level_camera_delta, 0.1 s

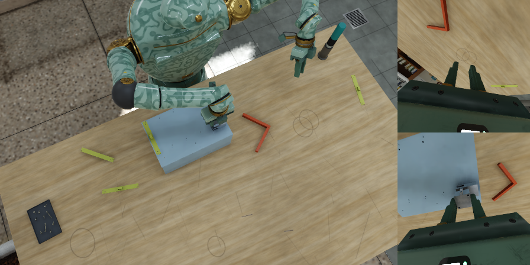R 64 1179 442, 0 100 0, 90 0 44, 32. L 396 1168 644, 5 88 -48, 62 35 71, 26. Base. Camera 1384, 0 95 32, 100 0 0

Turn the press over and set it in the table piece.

R499502499500500500468
